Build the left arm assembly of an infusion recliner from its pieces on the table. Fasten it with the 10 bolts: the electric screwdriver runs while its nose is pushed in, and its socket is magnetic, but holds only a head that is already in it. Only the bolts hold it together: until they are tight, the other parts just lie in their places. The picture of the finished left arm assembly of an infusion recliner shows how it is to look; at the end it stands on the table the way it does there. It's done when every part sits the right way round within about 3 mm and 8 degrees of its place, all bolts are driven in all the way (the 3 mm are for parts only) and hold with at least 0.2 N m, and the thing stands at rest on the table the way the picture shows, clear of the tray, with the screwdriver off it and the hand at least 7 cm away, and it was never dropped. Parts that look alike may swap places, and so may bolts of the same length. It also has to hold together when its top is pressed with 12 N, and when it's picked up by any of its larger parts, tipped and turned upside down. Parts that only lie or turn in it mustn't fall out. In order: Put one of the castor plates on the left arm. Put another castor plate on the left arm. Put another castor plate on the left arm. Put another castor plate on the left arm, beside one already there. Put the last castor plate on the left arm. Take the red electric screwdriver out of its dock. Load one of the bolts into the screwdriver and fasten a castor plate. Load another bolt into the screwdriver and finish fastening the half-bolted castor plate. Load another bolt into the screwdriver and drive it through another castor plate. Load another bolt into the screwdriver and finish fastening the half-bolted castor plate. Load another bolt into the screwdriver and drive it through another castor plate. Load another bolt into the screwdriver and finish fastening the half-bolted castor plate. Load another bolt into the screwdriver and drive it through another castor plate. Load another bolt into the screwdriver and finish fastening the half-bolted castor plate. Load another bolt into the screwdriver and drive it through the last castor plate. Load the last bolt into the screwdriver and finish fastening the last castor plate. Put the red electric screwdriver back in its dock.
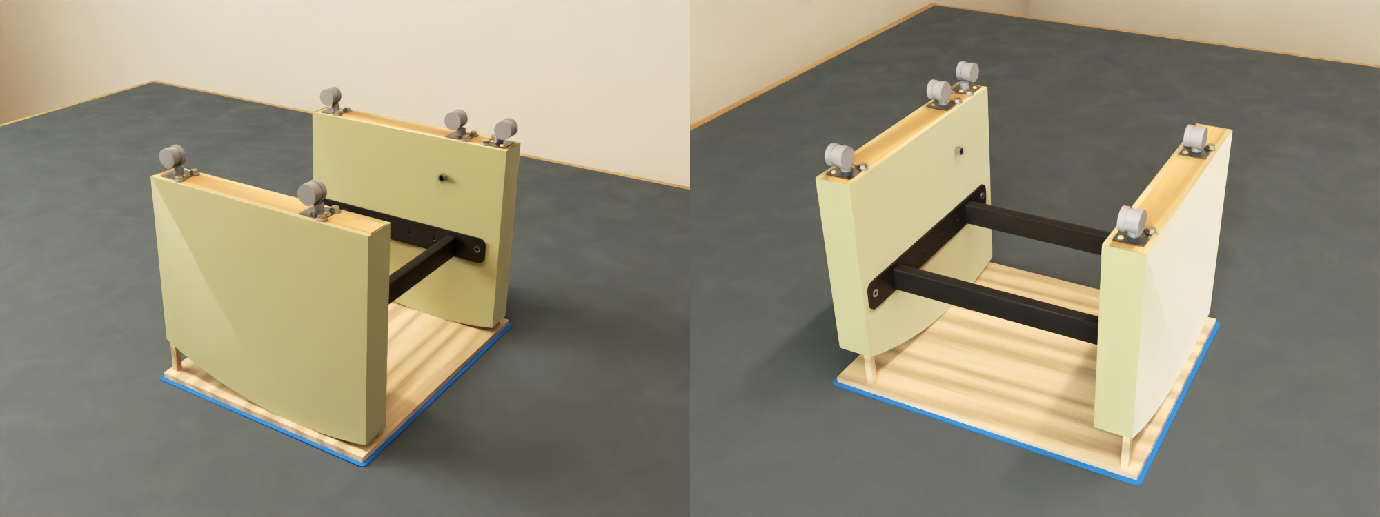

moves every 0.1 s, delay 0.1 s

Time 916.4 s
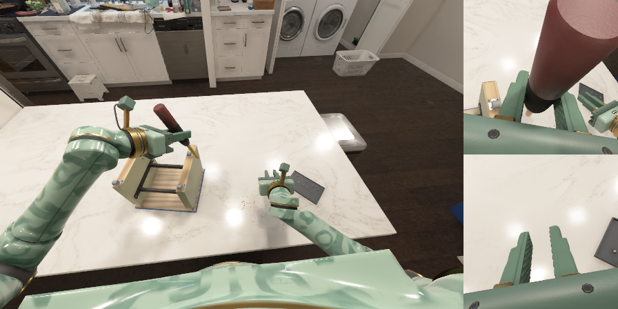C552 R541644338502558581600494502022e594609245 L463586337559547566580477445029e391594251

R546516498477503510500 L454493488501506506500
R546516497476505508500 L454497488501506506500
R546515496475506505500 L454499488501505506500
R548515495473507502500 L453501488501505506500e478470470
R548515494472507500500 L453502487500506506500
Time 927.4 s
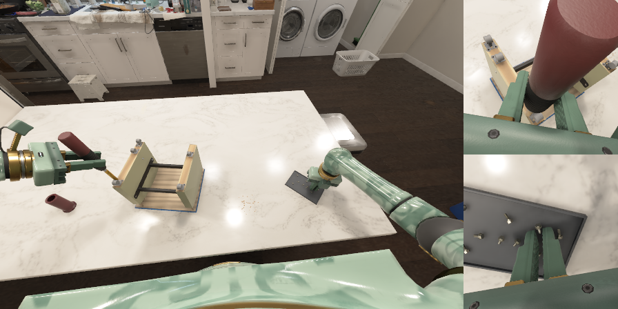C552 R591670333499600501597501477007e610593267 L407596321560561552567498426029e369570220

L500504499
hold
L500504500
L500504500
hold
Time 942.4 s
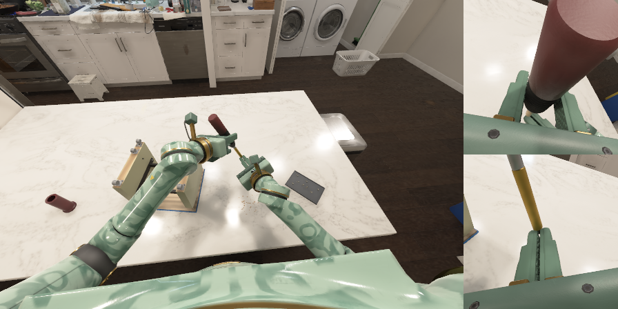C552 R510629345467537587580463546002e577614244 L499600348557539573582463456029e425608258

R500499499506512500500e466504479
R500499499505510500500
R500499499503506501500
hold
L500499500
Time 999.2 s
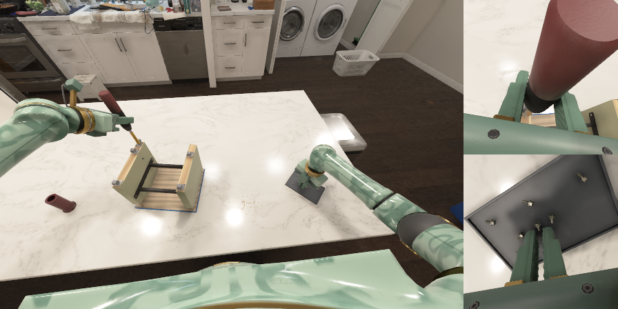C552 R578669336500600502555501416007e604596270 L412593361526561574595498468029e372567252

R500503500 L500502499
R500502500
L500500499
hold
L500501500
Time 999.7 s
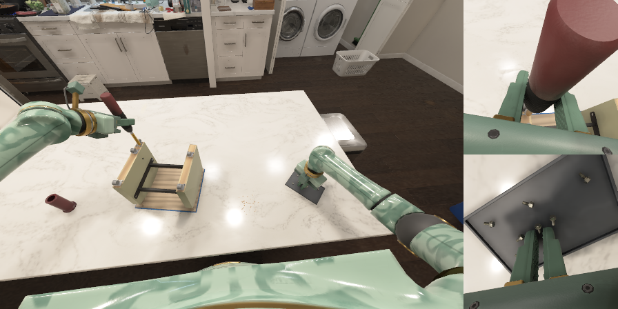C552 R578670336500600502555502416008e603596270 L412594361526561574595498468029e373568252

L500501500
L500501499
hold
hold
hold
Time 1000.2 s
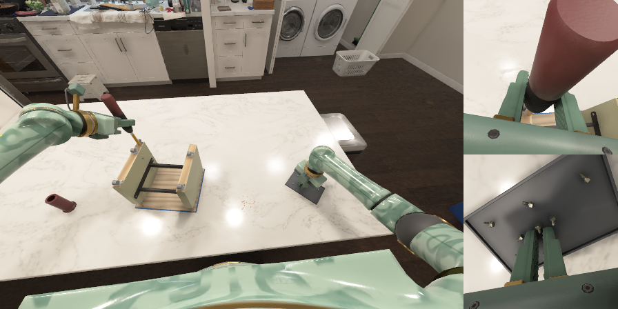C552 R578670336500600502555502416007e603596270 L412595361526561575595498468029e373568252

hold
hold
hold
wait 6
L500500500
L500502500
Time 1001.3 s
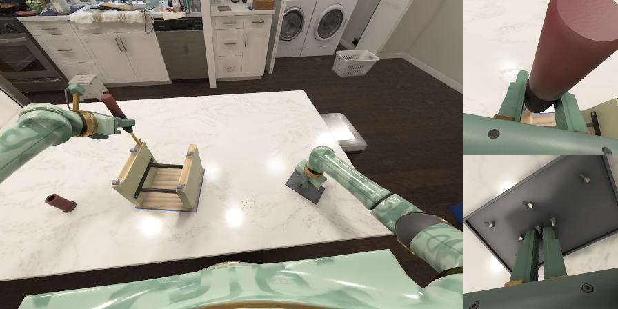C552 R578670336500600502555502416007e603596270 L412595361526561575595498468029e373568252

L501504500
L500505499
hold
L500504500
hold
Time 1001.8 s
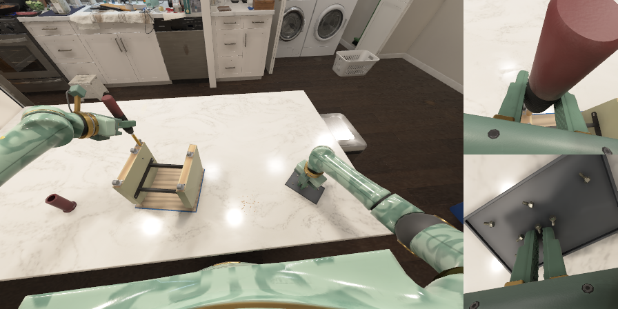C552 R578671336500600502555502416007e603596270 L412596361526561575595498469029e373569252

hold
hold
L500504500
L500505500
hold
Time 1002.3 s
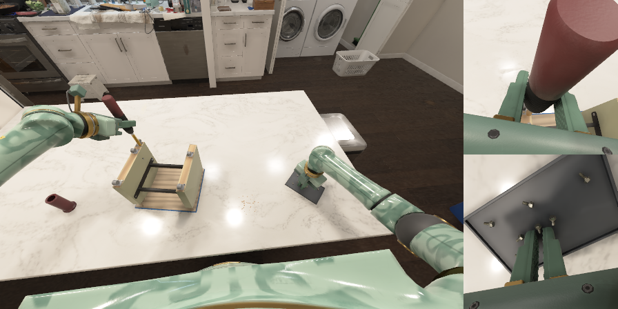C552 R578670336500600502555502416007e603596270 L412596361526561575595498469029e373569252

hold
L500505500
hold
hold
hold
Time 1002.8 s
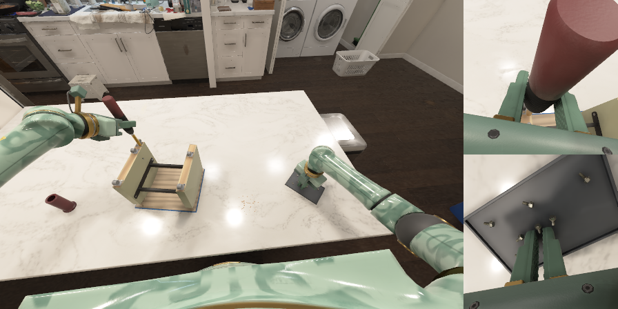C552 R578670336500600502555502416007e603596270 L412597361526561575595498469029e373569252

R501500500
L500505500
hold
hold
hold
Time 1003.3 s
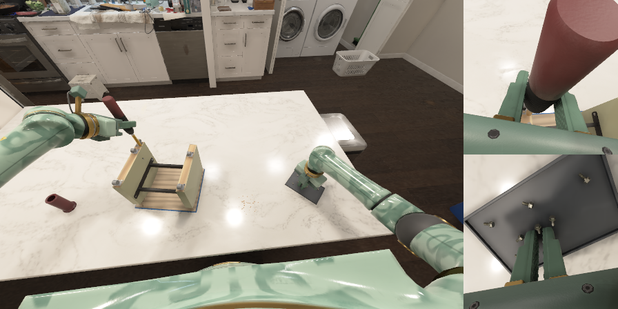C552 R578670336500600502555502416007e603596270 L412597361526561575595498469029e373569252

L500505500
hold
hold
hold
L500505500
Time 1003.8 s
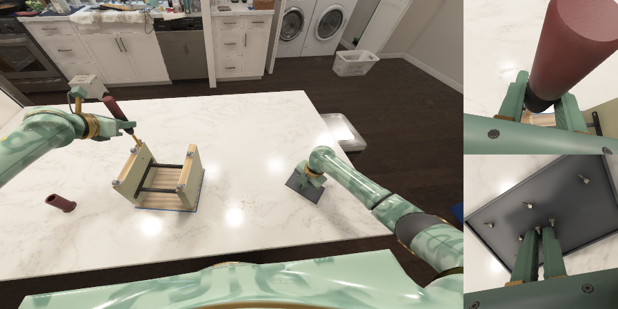C552 R578670336500600502555502416007e603596270 L412597361526561575595498469029e373569252

hold
hold
hold
L500505500
R500499500
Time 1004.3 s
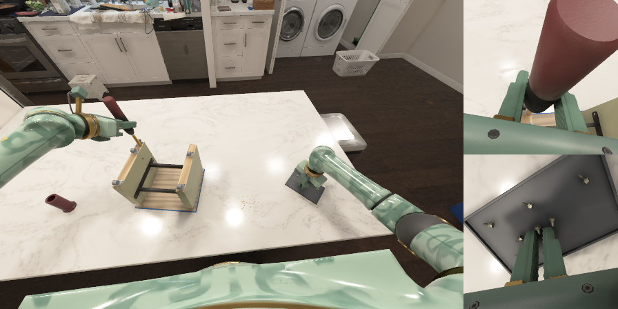C552 R578670336500600502555502416007e603596270 L412597361526561575595498469029e373569252

hold
hold
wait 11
R500500501
hold
hold
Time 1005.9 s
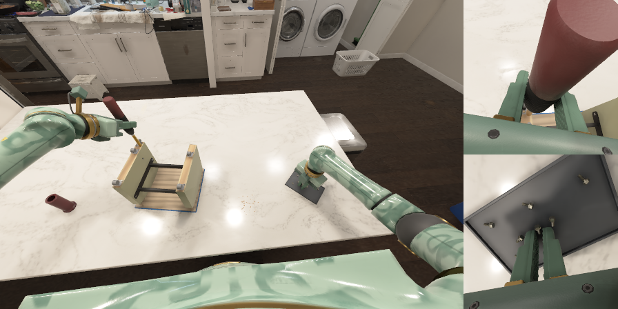C552 R578670336500600502555502416007e603596270 L412597361526561575595498469029e373569252

hold
hold
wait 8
R500500500500500500493
hold
hold
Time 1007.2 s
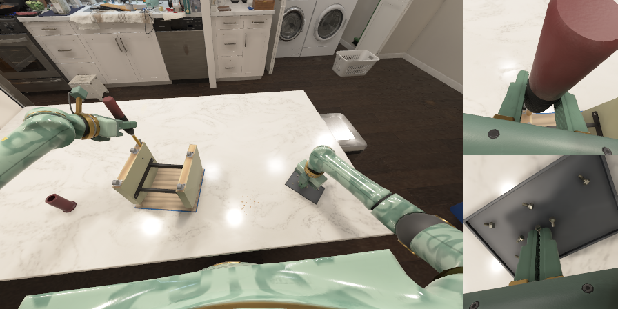C552 R578670336500600502555502416002e603596270 L412597361526561575595498469029e373569252

hold
hold
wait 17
R499499501
R499496501 L500503500
R499492500500499500500 L500500500
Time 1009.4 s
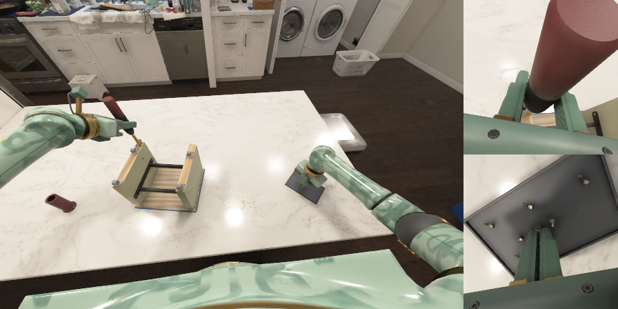C552 R578670336500600502555502416002e603596271 L412597361526561575595498469029e373569252

R495487501502496500500 L500494499
R489483502505491501500 L501488499
R482482503510483501500 L501479498
R476482504515475501500 L501472497
R467482507518469500500 L505467497500500499500
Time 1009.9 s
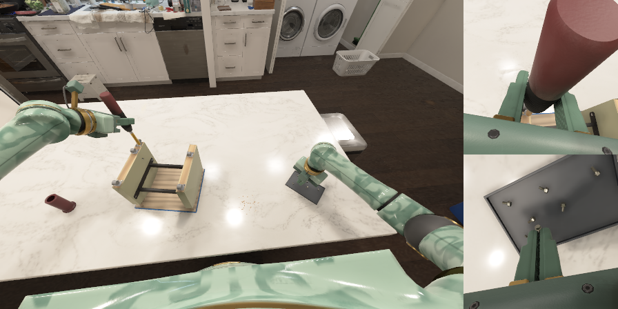C553 R574663337498599510567509426002e607595268 L412592360526562574595498469029e372567252

R463483508520467498500 L509466498500501498500
R460482508521465497500 L517469498501501496500
R457481508522464496500 L527474496502501495500
R457481507522465496500 L536483494502502495500
R456481506522464496500 L543489493501502494500
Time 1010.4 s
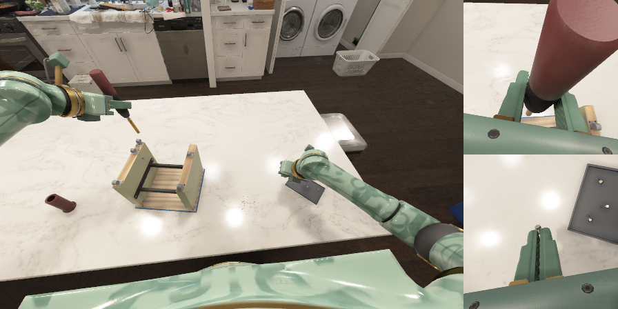C552 R553653342485590542597522488002e608595265 L420576359530559575594493468029e372563256

R455481505522464495500 L546494492501502494500
R456480505523465495500 L548497492501502494500
R457480504524466496500 L549498492501502493500
R460481503524467496500 L549499493501502494500
R464482503523470496500 L549502493501502494500
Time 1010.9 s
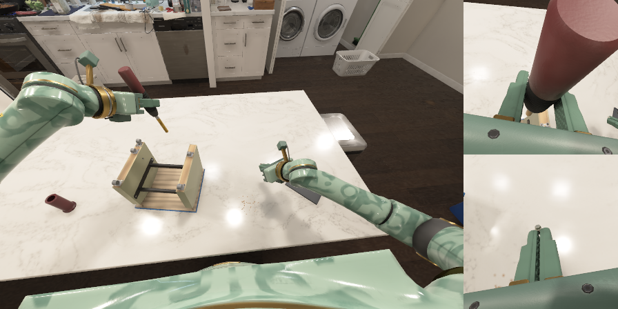C552 R528642345458570558582502557002e607594267 L445573355539554575592483464029e379569264

R468483502520475497500 L548504493502502494500
R477487501515483498500 L544510493501502494500
R485490500510489499500 L543515493501502494500
R493494500 L543520492501502494500
R498496500501499500500 L541523492501502494500
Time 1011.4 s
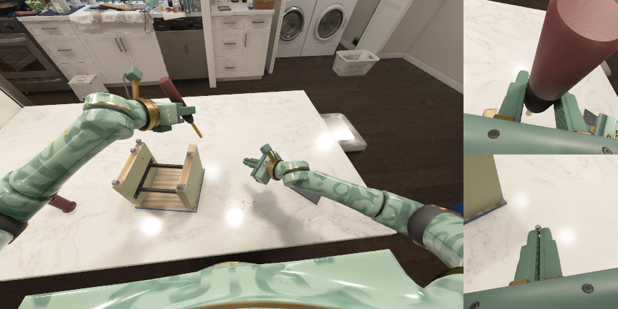C552 R513634345438553558552474581002e606592273 L471578352547547574588474461029e392581271

L541525492501502494500
R500499500 L540524492501502494500
L536524493501502495500
L529523495500502496500
L521520497500501497500
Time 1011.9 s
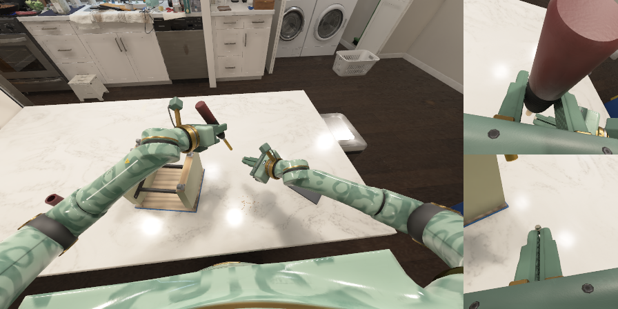C552 R512633345437553557552473581002e606592274 L493591348555541573583465457029e408595270

L513516498
L507511498
L503507499
hold
hold
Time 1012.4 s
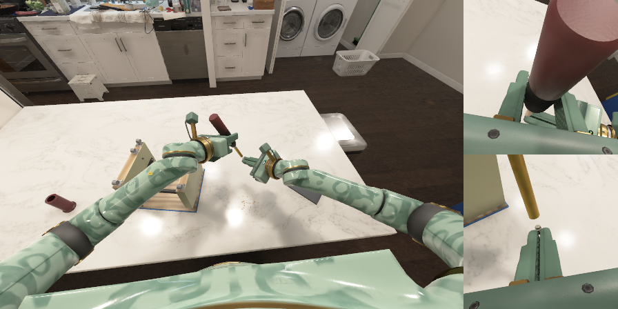C552 R512633345437553557552473581002e606592274 L500600347556539573582463457029e414600267

hold
hold
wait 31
R499499499
R499497499
R499495499
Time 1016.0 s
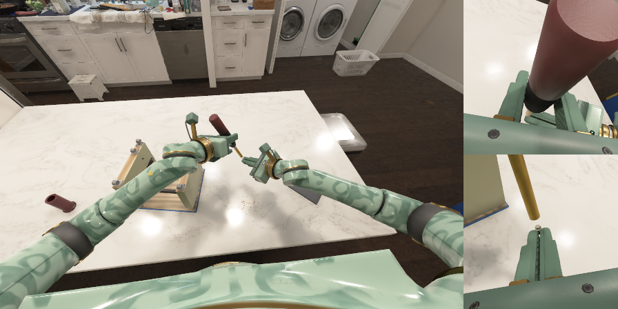C553 R512632345437553557552473581002e606592274 L500600348556539573582463457029e414600267

R499495499
R498494499
R498494500
R498496500
R499497500
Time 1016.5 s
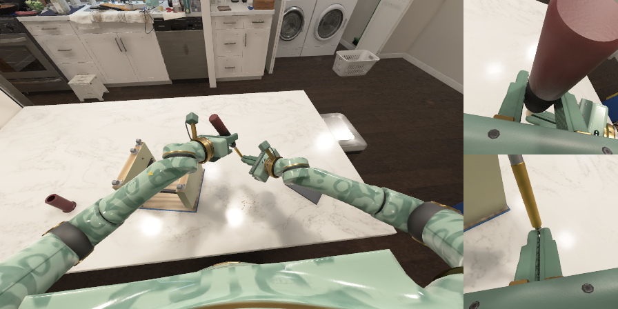C552 R511630345437553557552473581002e606591275 L500600348556539573582463457029e414600267

R499497499
R499498499502503500500
R498498499503505501500
R499498499503507501500
R500498500504508501500 L501500499
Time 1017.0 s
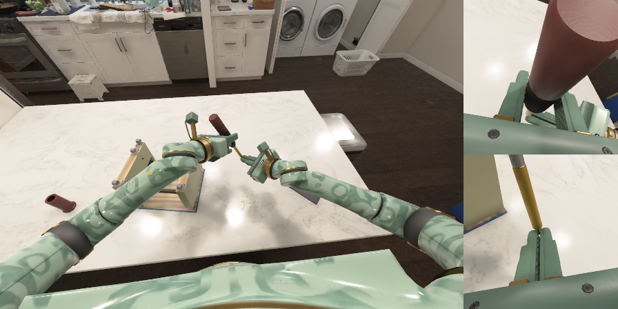C552 R510629345441551562556471578002e604594272 L500599348556540573582463457029e414599267

R500498500505509501500
R499498500506511501500
R498498500506513501500
R498498500507514501500
R499498500508515501500e470520473
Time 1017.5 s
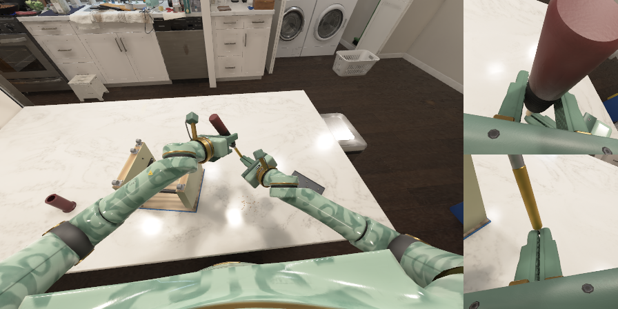C552 R510629345455544578571465561002e595605261 L500600348556540573582463457029e414600267

R500498500507515501500
R501499500507515501500
R500499500507514500500
R500499499506512500500
R500499499504508500500
